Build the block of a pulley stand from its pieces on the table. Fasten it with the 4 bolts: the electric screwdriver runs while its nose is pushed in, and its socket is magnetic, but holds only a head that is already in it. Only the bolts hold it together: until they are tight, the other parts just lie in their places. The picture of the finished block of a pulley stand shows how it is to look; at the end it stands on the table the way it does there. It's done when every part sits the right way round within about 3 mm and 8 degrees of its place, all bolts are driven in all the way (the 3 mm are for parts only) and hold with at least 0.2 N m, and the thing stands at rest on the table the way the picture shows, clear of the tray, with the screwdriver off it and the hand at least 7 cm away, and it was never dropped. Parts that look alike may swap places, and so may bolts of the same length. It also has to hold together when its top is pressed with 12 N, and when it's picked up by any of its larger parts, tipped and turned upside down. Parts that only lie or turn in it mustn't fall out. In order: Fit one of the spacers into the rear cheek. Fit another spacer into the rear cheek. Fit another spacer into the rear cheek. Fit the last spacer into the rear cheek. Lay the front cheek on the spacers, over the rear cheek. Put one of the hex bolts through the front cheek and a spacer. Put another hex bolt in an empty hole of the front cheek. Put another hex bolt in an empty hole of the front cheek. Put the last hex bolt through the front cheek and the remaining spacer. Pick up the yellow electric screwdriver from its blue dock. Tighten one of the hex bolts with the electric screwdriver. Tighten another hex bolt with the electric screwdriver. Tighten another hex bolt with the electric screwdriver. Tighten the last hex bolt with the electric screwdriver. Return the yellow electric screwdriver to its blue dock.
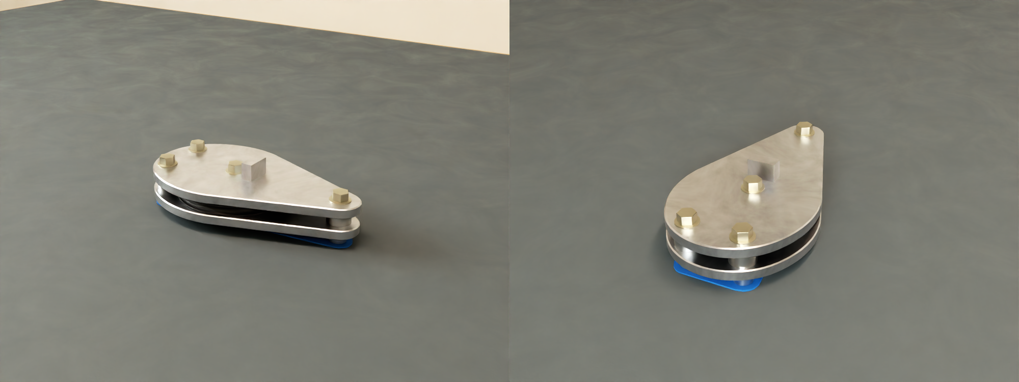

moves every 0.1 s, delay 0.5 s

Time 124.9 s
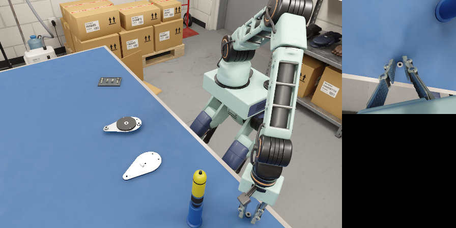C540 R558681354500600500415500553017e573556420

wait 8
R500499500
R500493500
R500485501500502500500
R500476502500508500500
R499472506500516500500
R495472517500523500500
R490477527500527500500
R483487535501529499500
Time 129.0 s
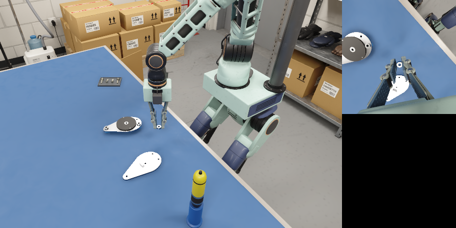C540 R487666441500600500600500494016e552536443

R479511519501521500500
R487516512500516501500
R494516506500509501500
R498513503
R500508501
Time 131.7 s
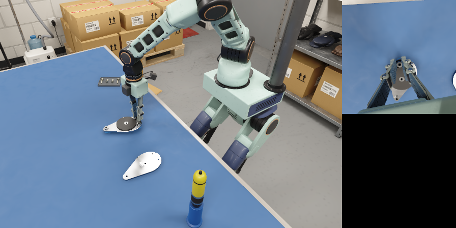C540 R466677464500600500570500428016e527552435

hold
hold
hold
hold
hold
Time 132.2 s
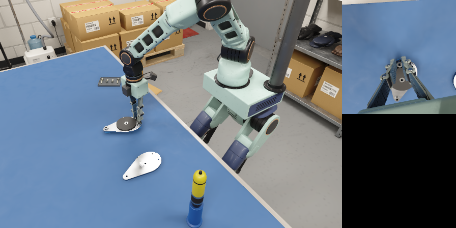C540 R466678464500600500570500428016e526552435

hold
hold
hold
hold
hold
R500500500500500500515
R500500500500500500505
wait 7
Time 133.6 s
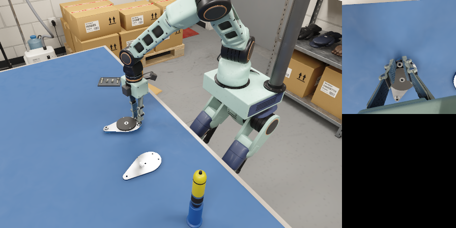C540 R466678464500600500570500428021e527552435

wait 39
R500500500
R500494500
R500487499500500500504
R500480496500494500500
R502477491500487500500
R504479480500480500497
R506484468500475500500
R507491460500472500500
R507497457500471500500
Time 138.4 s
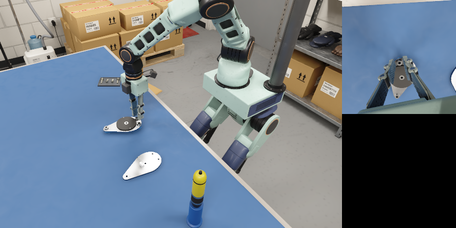C540 R466674464500600500571500429025e528551435

R507500455500470500500
R507500454500470500500
R507500454500471500500
R507501454500471499500
R507500454499471499500e505506491
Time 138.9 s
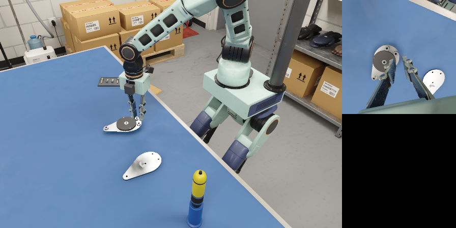C540 R468665448499600500594501465022e538544437

R507499455499471500500
R508502457499472500500
R507507461499474500500
R504513471499479500500
R503517481500483500500
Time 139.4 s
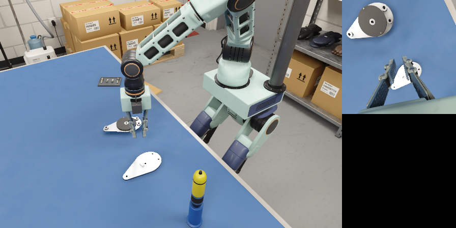C540 R471665424500600501598500521022e542545434

R501517491500490500500
R500514497
R500508499
hold
hold
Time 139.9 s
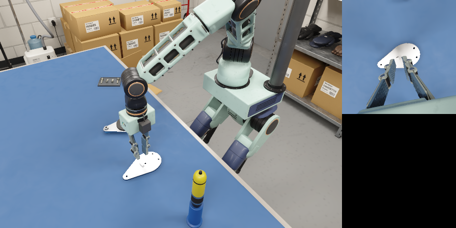C540 R474669404500600500578500563022e543549429

hold
hold
hold
hold
hold
hold
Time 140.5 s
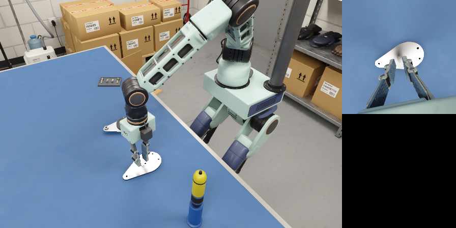C540 R475674402500600500574500567022e541552427

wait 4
R500504501
R499507501
R499508501
R500507500
R501507500
R501507500
R500504500
hold
hold
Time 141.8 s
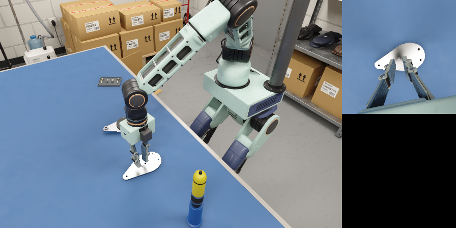C540 R474676403500600500574500567022e540553426

R500500500499500500478
hold
hold
hold
hold
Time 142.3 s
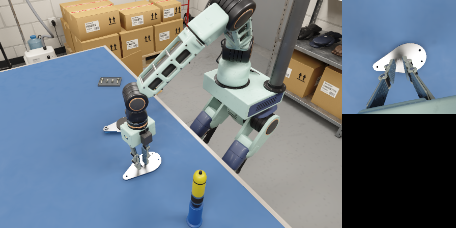C540 R474679403500600500574500567022e539555425

hold
hold
hold
hold
hold
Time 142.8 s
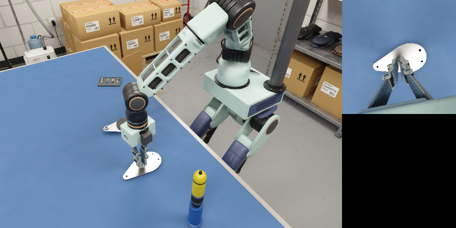C540 R474679403500600499574501567007e539554426

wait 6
R500496500
R500490500
R499482501500501500500
R499475501501503500500
R496470507501504500500
R491469517500505500500
R486475529499507500500
R482486539500507500500
R480494544501507500500
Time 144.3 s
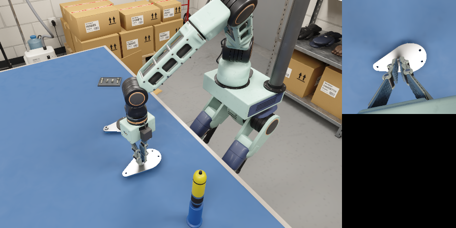C540 R474674403500600499575501566007e540552427

R479497547501508500500e486497509
R479498546500507500500
R480498545500507500500
R480497546501507500500
R481496546501508500500
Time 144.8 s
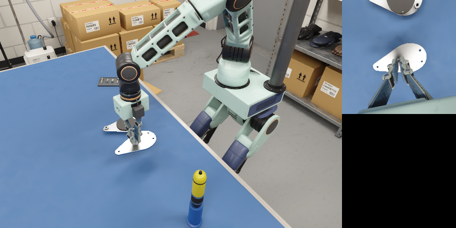C540 R468662417499600499582501557007e540545435

R481497545500507500500
R481498544500507500500
R482499540501506500500
R483500535501506500500e484507506
R486502529500505500500
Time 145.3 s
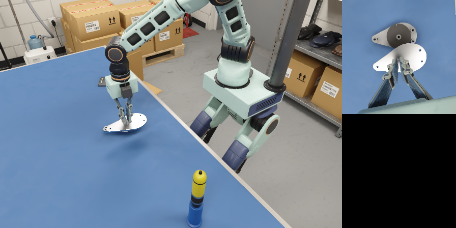C540 R458661442500600500589501545007e532543442

R490504524500504501500
R493506516501503501500
R497509507501502500500
R499508501500501500500
hold
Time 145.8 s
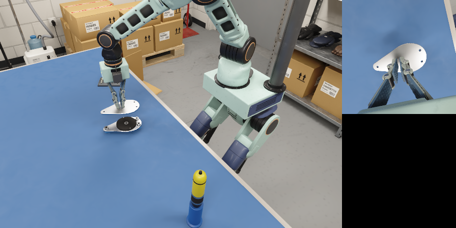C540 R449660464500600500594500534007e523545448

hold
hold
hold
hold
hold
